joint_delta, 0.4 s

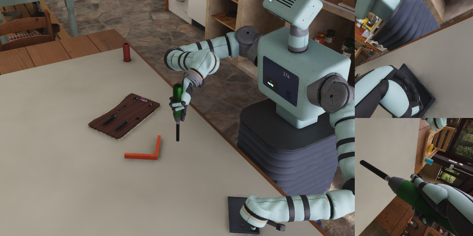R joints 80 39 -46 117 65 -106 14, 562 -43 319, 80 -37 -47, 32 93 -18, 0, tips 57 79 66, 17 28 69, 4 21 56. L joints 40 60 -37 90 135 -111 -67, 421 295 12, 3 1 -100, 64 77 3, 0, tips 15 -33 90, 16 -45 91, 5 -36 60. Torso joints 207. Base. Camera 1003 839 1003, -39 -70 -59, -88 48 0

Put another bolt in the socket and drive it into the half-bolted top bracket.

R501500500504505498501500t497500502i500499494m500504494 L485520529562480541518500t500499500i500501500m500500500 B500500500
